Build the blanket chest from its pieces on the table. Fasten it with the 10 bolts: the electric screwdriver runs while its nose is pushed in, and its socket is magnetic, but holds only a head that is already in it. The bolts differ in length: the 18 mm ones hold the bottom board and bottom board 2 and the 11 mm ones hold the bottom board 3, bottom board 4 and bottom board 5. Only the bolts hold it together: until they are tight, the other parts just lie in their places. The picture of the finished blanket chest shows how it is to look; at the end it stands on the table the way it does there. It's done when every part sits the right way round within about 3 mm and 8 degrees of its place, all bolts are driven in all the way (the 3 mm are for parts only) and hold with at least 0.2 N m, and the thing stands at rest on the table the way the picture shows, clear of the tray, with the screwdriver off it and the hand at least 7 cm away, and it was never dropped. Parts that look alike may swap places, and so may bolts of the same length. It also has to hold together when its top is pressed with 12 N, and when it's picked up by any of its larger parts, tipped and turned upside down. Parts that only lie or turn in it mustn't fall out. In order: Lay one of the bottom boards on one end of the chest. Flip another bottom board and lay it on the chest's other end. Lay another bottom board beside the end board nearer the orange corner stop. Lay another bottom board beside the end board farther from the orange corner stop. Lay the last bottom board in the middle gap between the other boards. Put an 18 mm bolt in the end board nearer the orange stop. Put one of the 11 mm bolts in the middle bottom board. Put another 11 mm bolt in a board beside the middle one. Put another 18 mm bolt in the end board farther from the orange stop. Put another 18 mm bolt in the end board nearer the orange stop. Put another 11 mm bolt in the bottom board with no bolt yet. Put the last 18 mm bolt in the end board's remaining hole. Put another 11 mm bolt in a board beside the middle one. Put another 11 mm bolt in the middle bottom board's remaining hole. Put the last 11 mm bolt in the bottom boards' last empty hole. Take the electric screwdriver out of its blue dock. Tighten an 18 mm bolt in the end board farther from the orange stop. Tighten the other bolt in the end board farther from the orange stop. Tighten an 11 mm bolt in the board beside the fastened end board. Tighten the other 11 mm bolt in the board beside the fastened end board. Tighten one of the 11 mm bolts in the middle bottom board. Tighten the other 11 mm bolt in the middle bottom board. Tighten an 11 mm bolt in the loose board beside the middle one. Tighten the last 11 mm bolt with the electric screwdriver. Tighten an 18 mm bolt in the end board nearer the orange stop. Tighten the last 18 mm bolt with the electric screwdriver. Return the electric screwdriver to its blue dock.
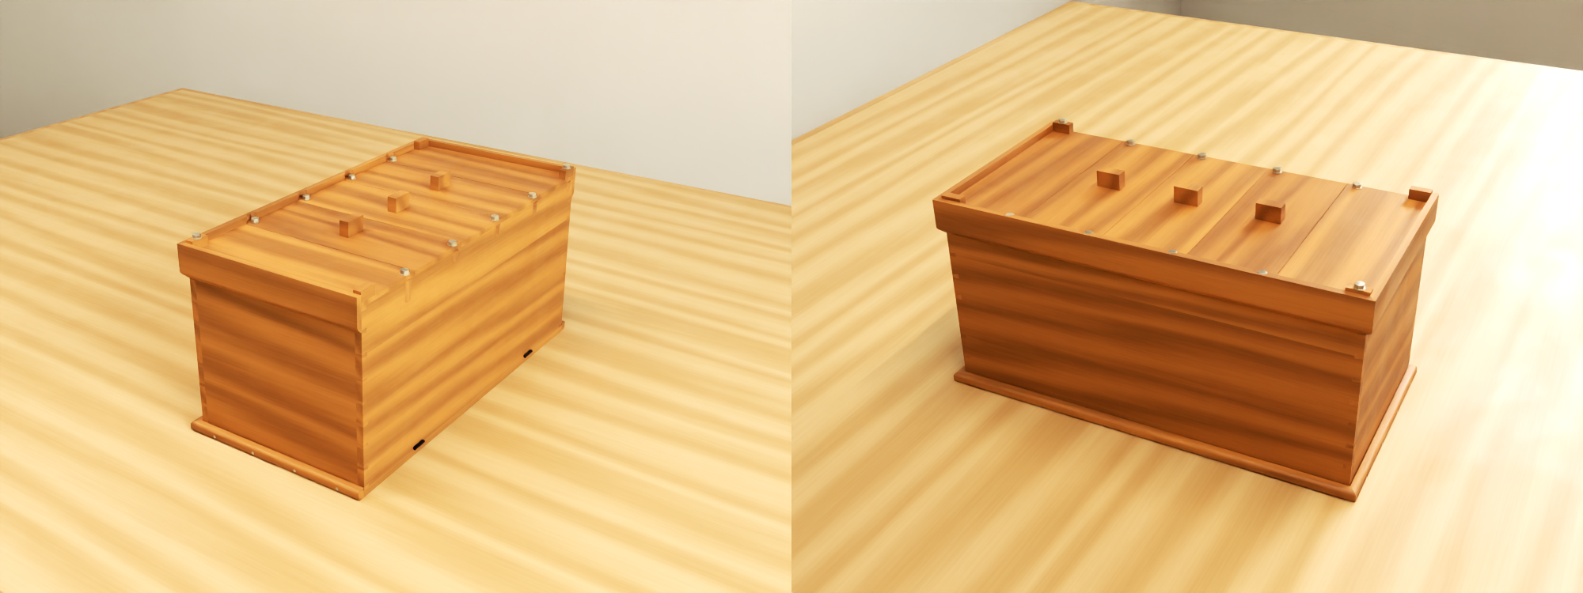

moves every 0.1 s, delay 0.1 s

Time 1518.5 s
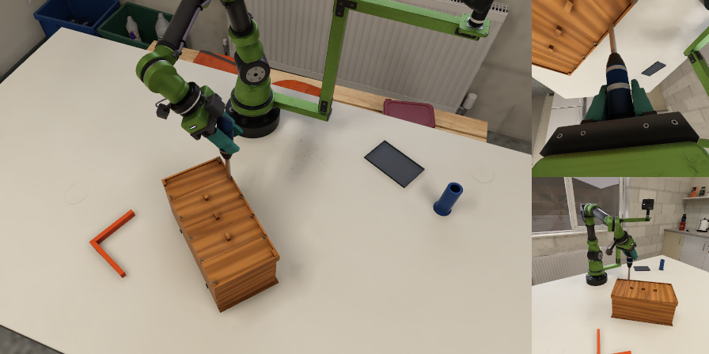C555 R484678399561579494511499599038e476620475

R500504500
R499504500
hold
hold
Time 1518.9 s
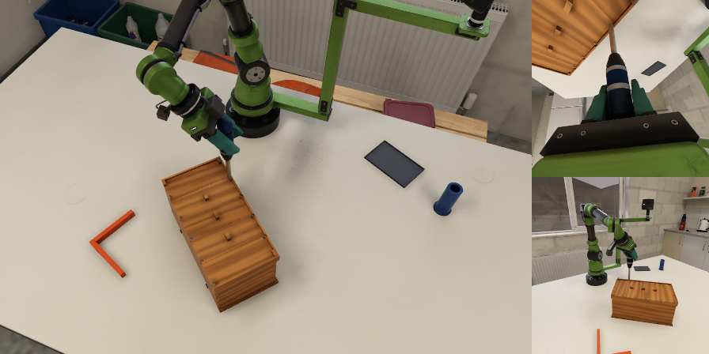C555 R484679399561579494511499599038e475620475

hold
hold
hold
hold
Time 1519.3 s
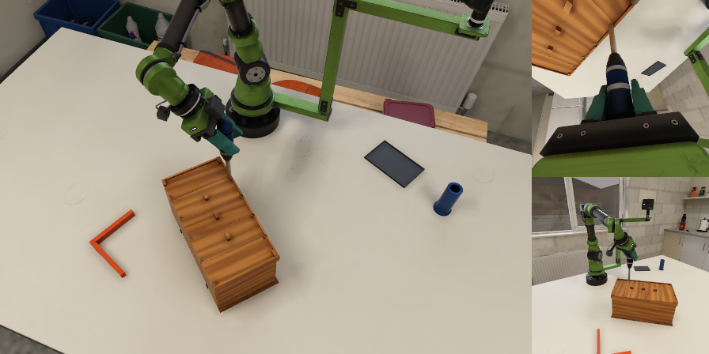C555 R484679399561579494511499599038e475620475

R500503501
hold
R500504500
hold
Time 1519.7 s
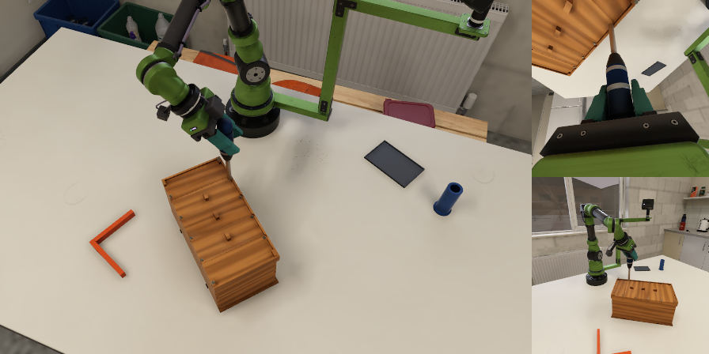C555 R484679399561579494511499599038e475620475

hold
hold
hold
R500503501
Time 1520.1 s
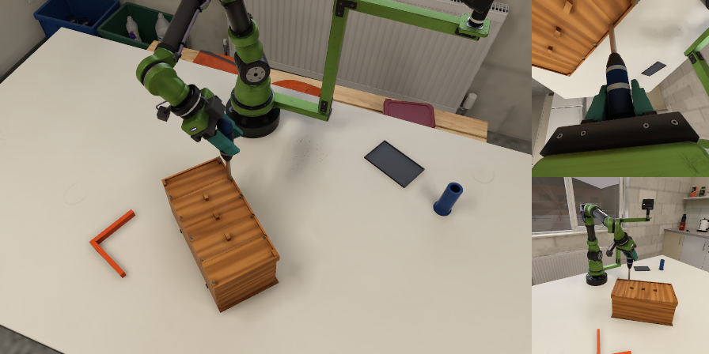C555 R484679399561579494511499599038e475620475

hold
hold
R500503500
hold
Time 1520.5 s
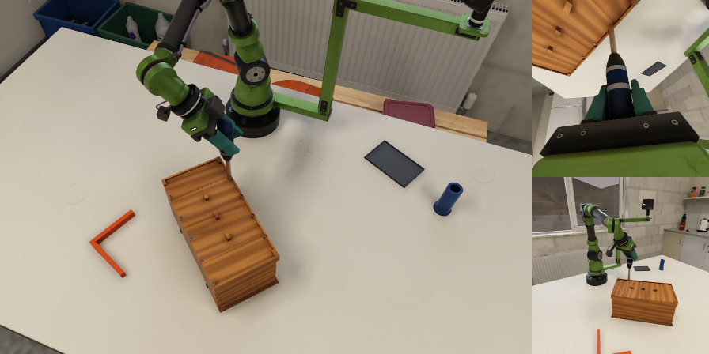C555 R484679399561579494511499599038e475620475

hold
hold
hold
R500504500
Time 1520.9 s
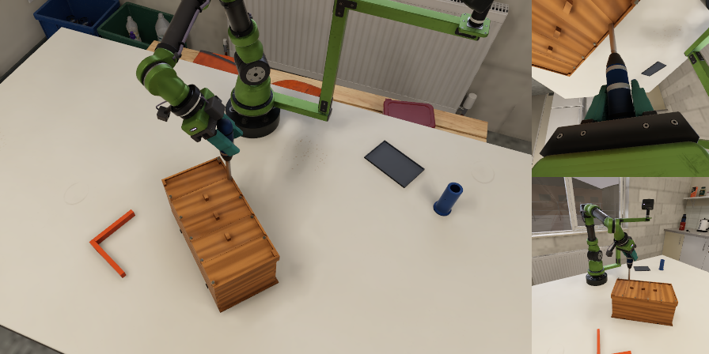C555 R484679399561579494511499599038e475620475

hold
hold
hold
hold
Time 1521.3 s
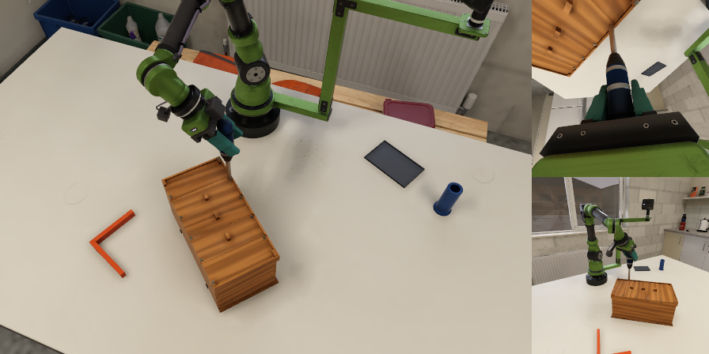C555 R484680399561579494511499599038e475620475

hold
hold
R500503501
hold
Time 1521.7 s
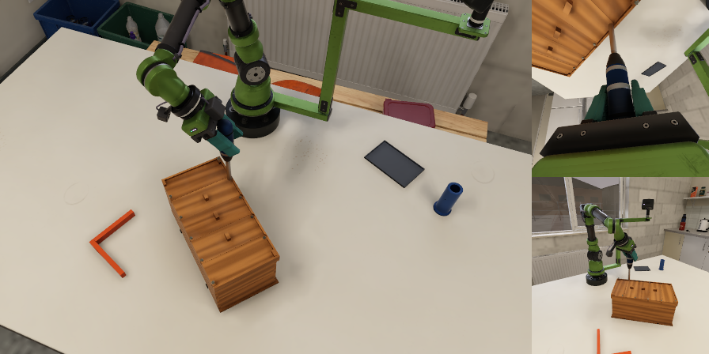C555 R484680399561579494511499599038e475620475

hold
R500503500
hold
hold
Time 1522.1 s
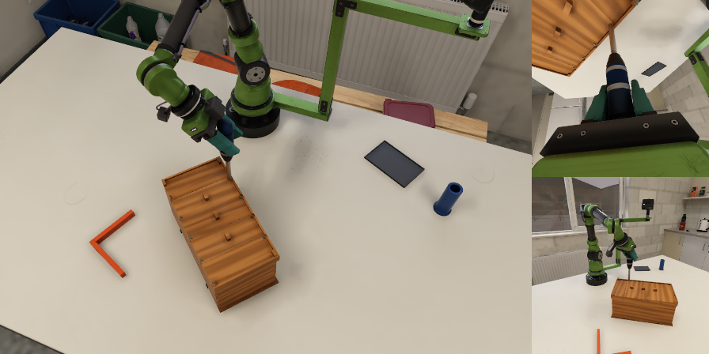C555 R484680399561579494511499599038e475620475

R500503500
R500504500
hold
hold
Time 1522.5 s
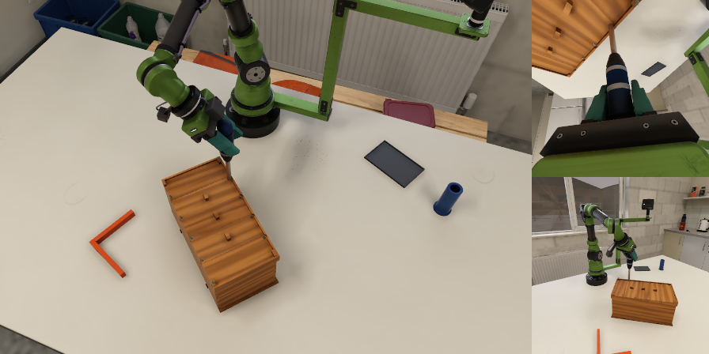C555 R484680399561579494510499599038e475620475

hold
hold
hold
R500504501
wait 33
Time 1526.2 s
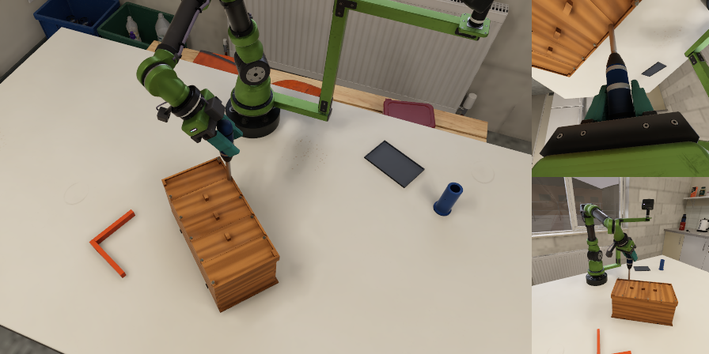C555 R484680399561579494511499599038e475620475

hold
hold
hold
hold
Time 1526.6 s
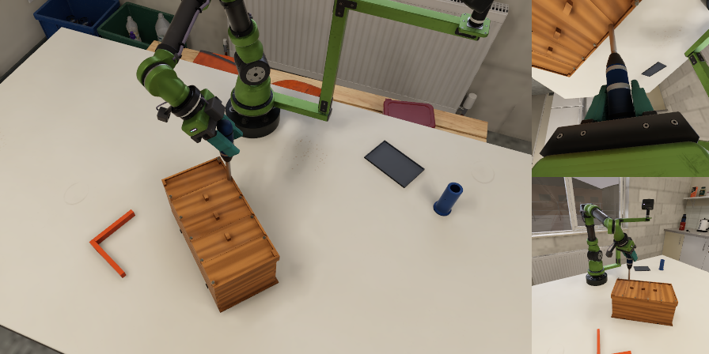C555 R484680399561579494511499599038e475620475

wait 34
R500503500
R500500500
R499498500500500499500
R496498500500500497500
R491499500500500493500e487504495
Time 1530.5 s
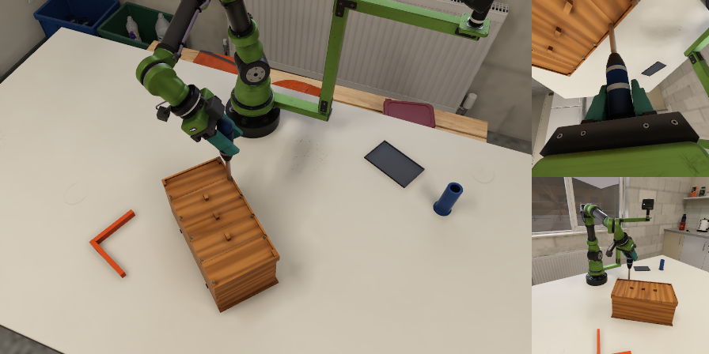C555 R484679399562578494511499599038e475620475

R485499500501500488500
R482500499501499486500
R481501499501500485500
R482502499501500485500
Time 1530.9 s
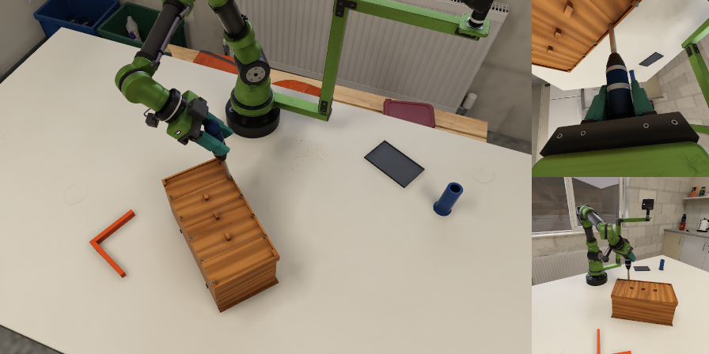C555 R479678399574567495510497599038e465623472

R484503499501500487500
R487503500501500489500
R492501500500500493500
R497498500
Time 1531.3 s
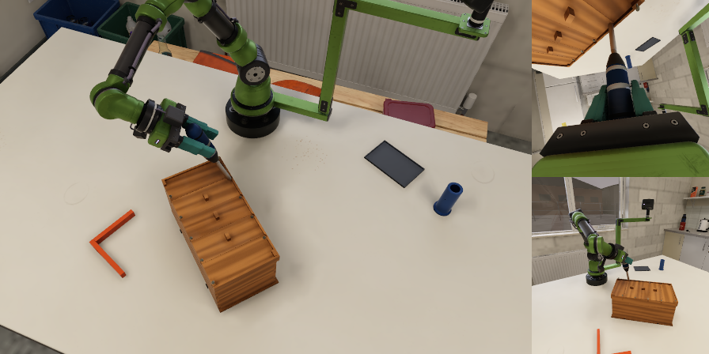C555 R472679399586551496508493599038e452630470

R502493500500500502500
R504489500500501504500
R503490501501503504500
R501493504502505504500e522488504
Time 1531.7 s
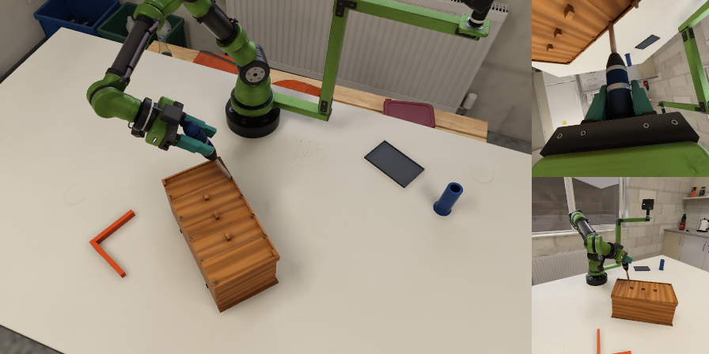C555 R472677399585552496509494599038e454629470

R501493507503509508500e538482506
R502491510503514512500
R502491513503519515500
R501492515503521516500
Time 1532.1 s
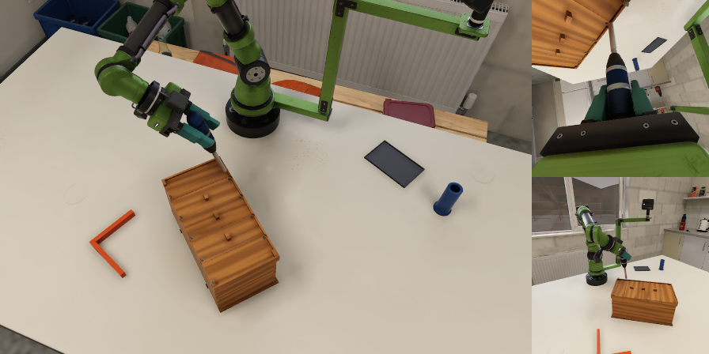C555 R472673402577562486524492597038e469622474

R500493514503520514500
R500496511502517510500e545498515
R500498507500512507500
R501498504500507504500
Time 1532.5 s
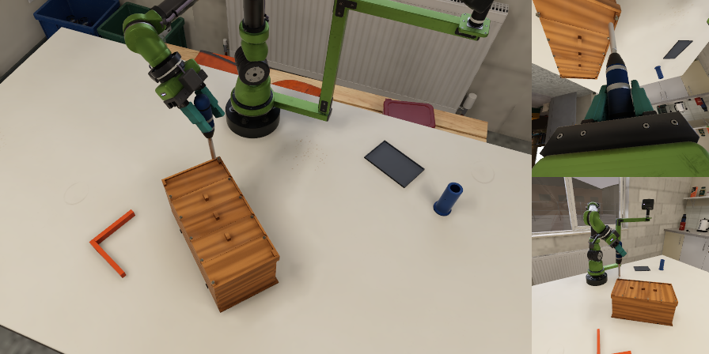C555 R472671407555577468553497585038e494618482

R499499502
hold
hold
hold
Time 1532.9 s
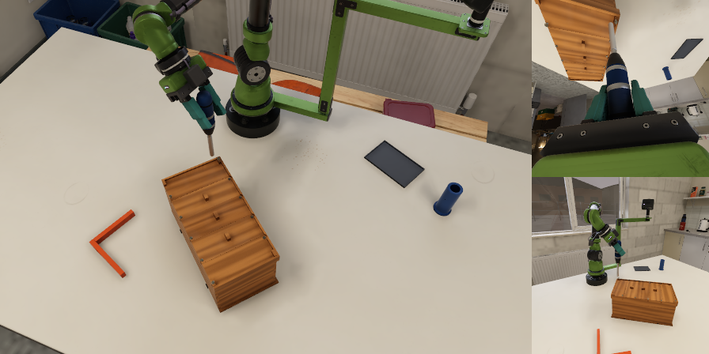C555 R473671408551579465559499581038e498619484

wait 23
R501500500
R502501501
R503503501
R503503501
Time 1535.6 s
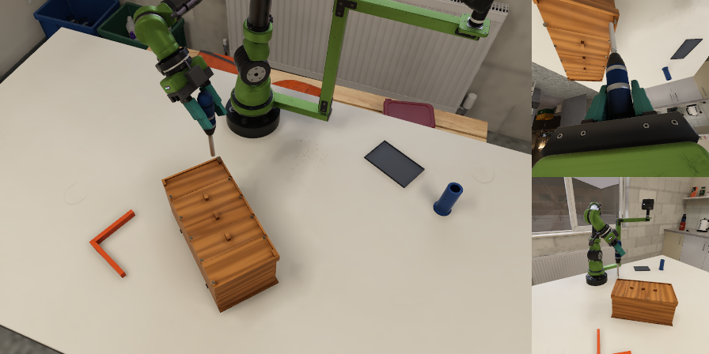C555 R473671409551579465558499581038e499619484

R503503501
R503504501
R504504501
R504503501
